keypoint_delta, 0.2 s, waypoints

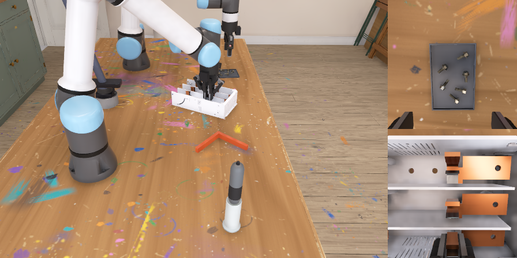R 60 600 1128, 0 100 0, 89 1 -46, 12. L 171 551 1500, 0 100 0, -7 0 100, 85. Camera 1437, 0 56 83, 100 0 0

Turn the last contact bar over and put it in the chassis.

R501503499480499511516500493 L500500500
